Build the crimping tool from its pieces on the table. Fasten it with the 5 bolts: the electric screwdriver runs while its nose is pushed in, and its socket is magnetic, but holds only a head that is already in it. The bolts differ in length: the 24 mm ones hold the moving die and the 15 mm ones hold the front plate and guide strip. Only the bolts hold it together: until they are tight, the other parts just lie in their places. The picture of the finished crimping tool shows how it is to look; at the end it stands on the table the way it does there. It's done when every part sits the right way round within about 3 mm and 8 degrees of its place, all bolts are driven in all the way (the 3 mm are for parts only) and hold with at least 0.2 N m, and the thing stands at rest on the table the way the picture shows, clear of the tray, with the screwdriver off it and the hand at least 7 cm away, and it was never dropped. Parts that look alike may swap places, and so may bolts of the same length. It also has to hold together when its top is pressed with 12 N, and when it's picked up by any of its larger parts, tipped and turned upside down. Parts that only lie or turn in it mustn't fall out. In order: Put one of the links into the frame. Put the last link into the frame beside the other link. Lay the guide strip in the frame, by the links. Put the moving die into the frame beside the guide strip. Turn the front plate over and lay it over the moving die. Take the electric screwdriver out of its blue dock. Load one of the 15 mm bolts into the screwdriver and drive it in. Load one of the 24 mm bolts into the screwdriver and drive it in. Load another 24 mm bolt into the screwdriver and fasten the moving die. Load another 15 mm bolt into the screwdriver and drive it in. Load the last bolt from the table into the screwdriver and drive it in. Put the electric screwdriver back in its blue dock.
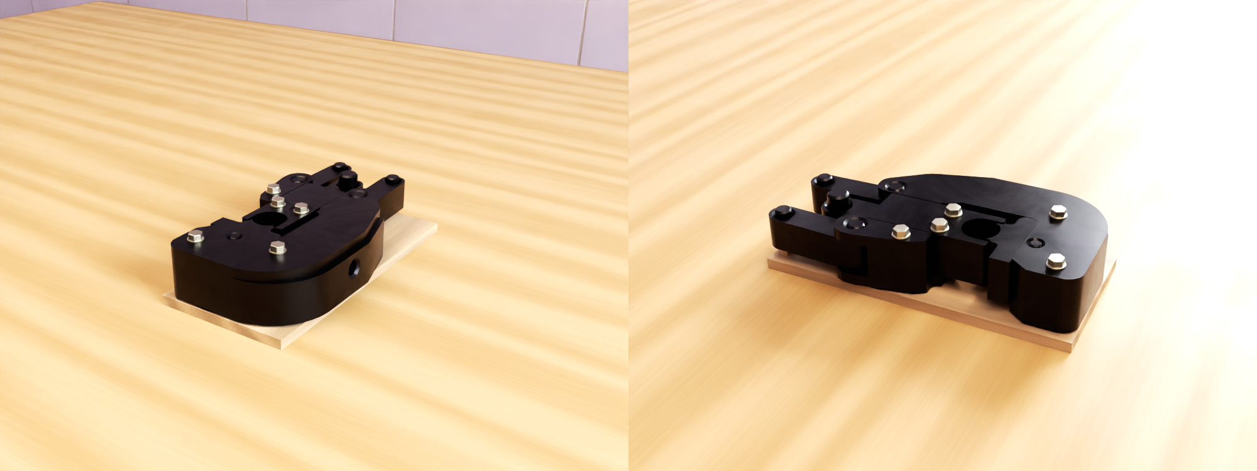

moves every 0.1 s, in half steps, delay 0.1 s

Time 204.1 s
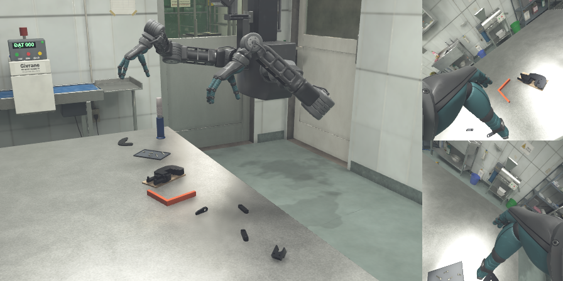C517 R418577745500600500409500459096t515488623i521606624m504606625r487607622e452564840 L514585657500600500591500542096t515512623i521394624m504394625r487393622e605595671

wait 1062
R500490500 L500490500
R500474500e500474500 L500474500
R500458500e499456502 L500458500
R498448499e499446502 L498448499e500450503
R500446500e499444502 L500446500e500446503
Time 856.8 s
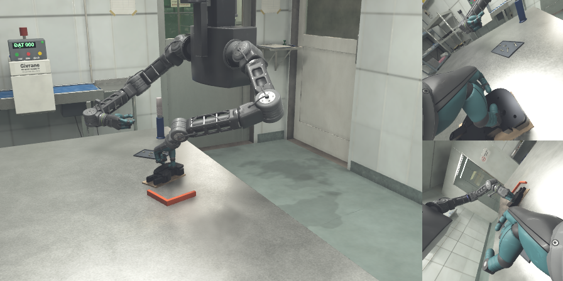C517 R411633768595501532532509406029t516516607i516578607m506544574r490540566e406606845 L455665687499600506574505433016t516475607i517432606m506455563r490457555e556594657

hold
hold
L500500500
hold
hold
hold
hold
hold
hold
hold
hold
hold
hold
hold
Lt499490497
hold
hold
hold
hold
hold
hold
hold
hold
hold
hold
hold
hold
hold
Lt500490497
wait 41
Li502510495
hold
hold
hold
hold
hold
hold
hold
hold
hold
hold
hold
hold
hold
hold
hold
hold
hold
hold
hold
hold
hold
Lt501490497
hold
hold
hold
hold
hold
hold
hold
hold
hold
hold
hold
hold
hold
hold
hold
hold
hold
hold
hold
hold
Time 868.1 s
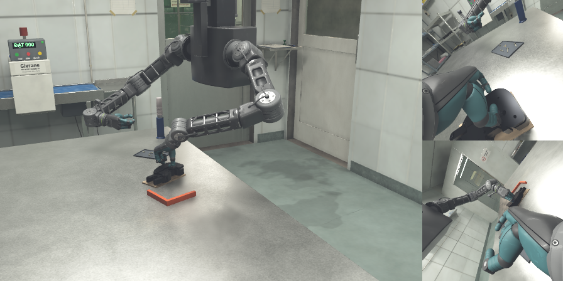C517 R411633768595501532532509406029t516516607i516578607m506544574r490540566e406606845 L455665687499600506574505433017t516475607i517432606m506455563r490457555e557593657

L499498502
hold
L500496503i502510496
hold
hold
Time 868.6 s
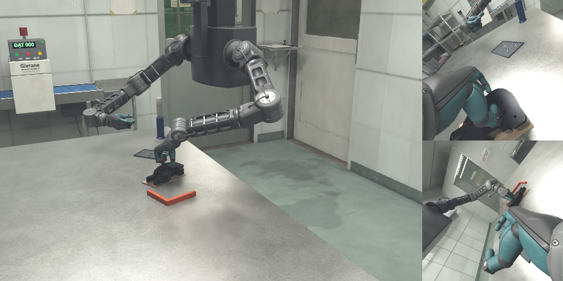C517 R411633768595501532532509406029t516516607i516578607m506544574r490540566e406606845 L455664687499600506574505433017t516475607i518432606m506455563r490457555e557593657

hold
L497500503
hold
Lt500489496
hold
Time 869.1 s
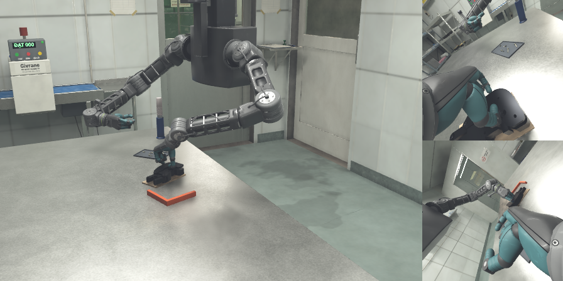C517 R411633768595501532532509406029t516516607i516578607m506544574r490540566e406606845 L454664687499600507574505433017t516475607i518433607m506455563r490457555e556594657

hold
hold
hold
hold
hold
hold
hold
hold
hold
hold
hold
hold
hold
hold
Lt501489496
hold
hold
hold
hold
hold
hold
hold
hold
hold
hold
hold
hold
hold
hold
hold
hold
hold
hold
hold
hold
hold
hold
Li501509496
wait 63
Lt501489495
hold
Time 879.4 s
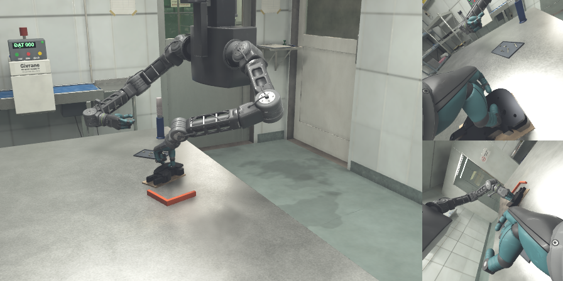C517 R411633768595501532532509406029t516516607i516578607m506544574r490540566e406606845 L454664687499600507574505433017t516475607i517432607m506455563r490457555e556594657

hold
hold
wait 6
L500496500
hold
hold
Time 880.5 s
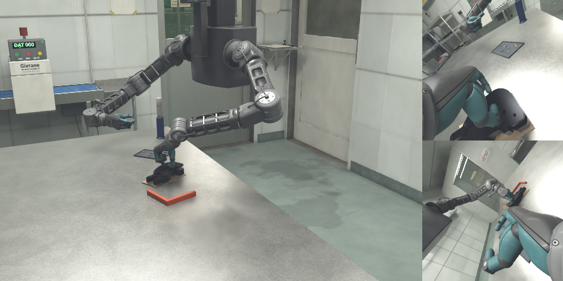C517 R411633768595501532532509406029t516516607i516578607m506544574r490540566e406606845 L454664687499600507574505433017t516475607i517432607m506455563r490457555e556594657

hold
L503498500
hold
L500500500
L500502500t501489496
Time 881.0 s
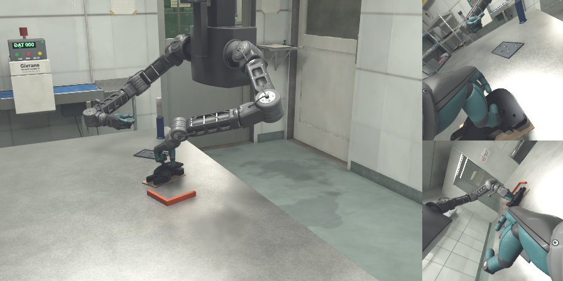C517 R411633768595501532532509406029t516516607i516578607m506544574r490540566e406606845 L454664687499600507574506433017t516475607i517432607m506455563r490457555e557593657

hold
L500500500
hold
hold
hold
hold
hold
hold
hold
hold
hold
hold
hold
hold
hold
hold
hold
hold
hold
hold
hold
hold
hold
hold
hold
hold
hold
hold
hold
hold
hold
hold
hold
hold
hold
hold
hold
hold
hold
hold
hold
Li502510495
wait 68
L500498500
L500496500
L501494498
hold
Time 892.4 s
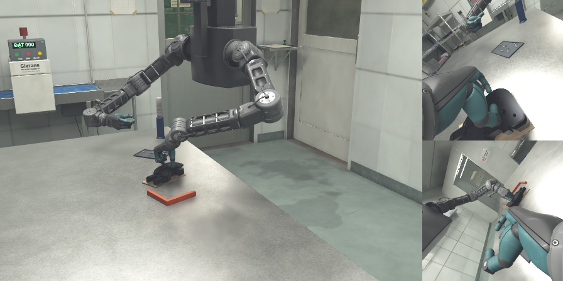C517 R411633768595501532532509406029t516516607i516578607m506544574r490540566e406606845 L454664687499600507574505433016t516475607i518432607m506455563r490457555e557594657

hold
Lt501490497
L500500500
L500502500
L500502500
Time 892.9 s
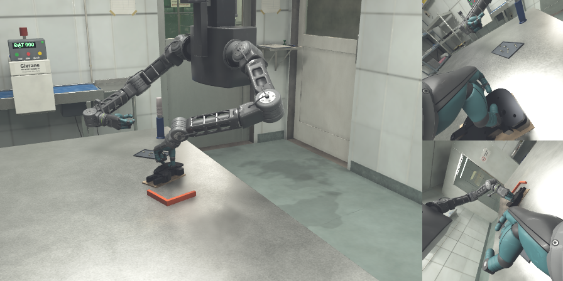C517 R411633768595501532532509406029t516516607i516578607m506544574r490540566e406606845 L455664687499600507574505433016t516475607i518432607m506455563r490457555e557593657

L500502500
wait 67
Lt501489496
hold
hold
hold
hold
hold
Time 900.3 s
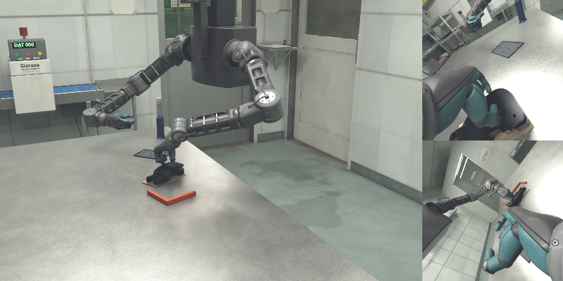C517 R411633768595501532532509406029t516516607i516578607m506544574r490540566e406606845 L455665687499600507574505433016t516475607i518432607m506455563r490457555e557594657

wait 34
Lt501490497i501509496
Lt501496499i501504498
Lt500501500i500499500
Lt500503500i500497500
Lt499505500i499495500
Lm500500501r500500501
Lm500501502r500501502
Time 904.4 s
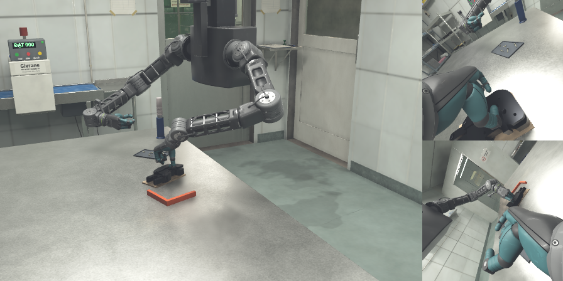C517 R411633768595501532532509406029t516516607i516578607m506544574r490540566e406606845 L454664687499600507574505433022t516479607i517428607m506455563r490457556e557594657

Lt500502500
Lt500502500i500498500m500501502r500501502
Lt500503499m500501505r500501505
Lm500500506r500501506
L502490501t500501500m500500506r500501506
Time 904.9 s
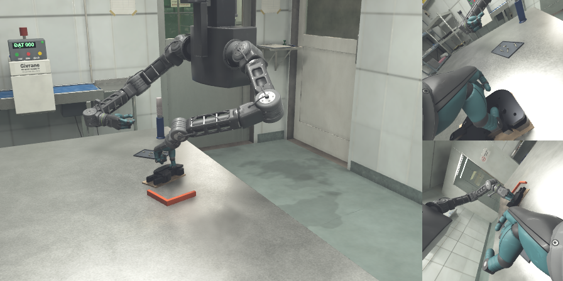C517 R411633768595501532532509406029t516516607i516578607m506544574r490540566e406606845 L455664687499600507574505433026t516482606i517425607m506457568r490459560e557594657

L502476501m500500505
L498462499t500499500r500500502
L498452499i499500500m500500502r500500501
L498454499r500500501
L500466500
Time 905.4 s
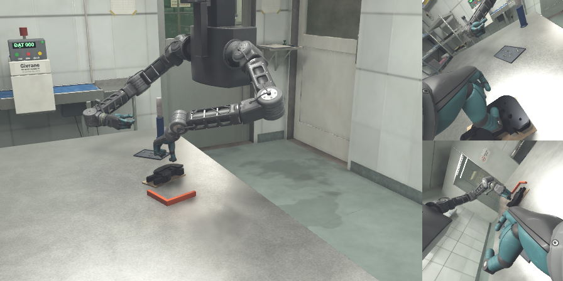C517 R411633768595501532532509406029t516516607i516578607m506544574r490540566e406606845 L454656687499600506574505433026t516482606i516425607m506457574r490460565e558591656

L499480502
hold
hold
hold
hold
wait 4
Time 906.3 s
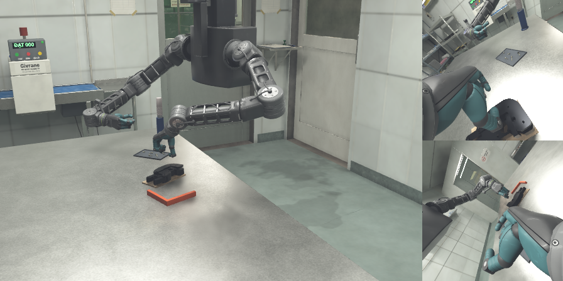C517 R411633768595501532532509406029t516516607i516578607m506544574r490540566e406606845 L454652687499600507574505433026t516481606i516425607m506457574r490460566e558589655

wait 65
Li500501502
Lt501493497i499506509
Lt502483489i500517516
Lt504478480i500521515
Lt504482478i501518508
Lt502491487i501513500
Lt501497493i501505499
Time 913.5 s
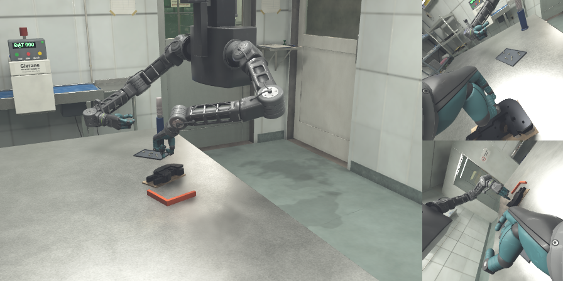C517 R411633768595501532532509406029t516516607i516578607m506544574r490540566e406606845 L454652687499600507574505433000t520459588i516443627m506457574r490460566e558589655

Lt500499497i501504499
Li500501500
Lt500499499
hold
hold
hold
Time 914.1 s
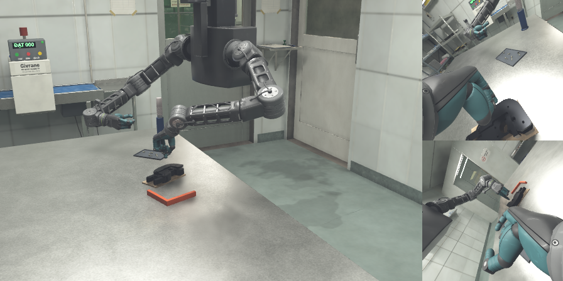C517 R411633768595501532532509406029t516516607i516578607m506544574r490540566e406606845 L454652687499600507574505433000t521456581i517452625m506457574r490460566e558589655

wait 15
L495504506503500505500
L489508512506500511500
L484518518510500516500
L482526521510500519500
L487532515507500514500
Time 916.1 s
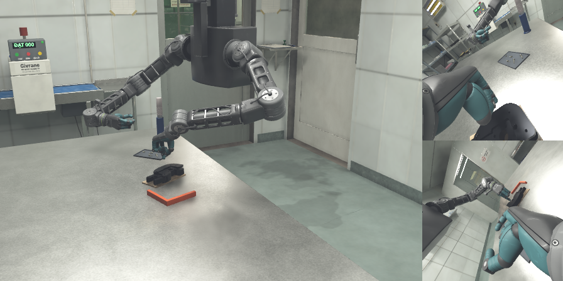C517 R411633768595501532532509406029t516516607i516578607m506544574r490540566e406606845 L451655690490599512573516433000t521456581i517452625m506457574r490460566e559591657

L493532505
L497520500500500503500
hold
hold
hold
hold
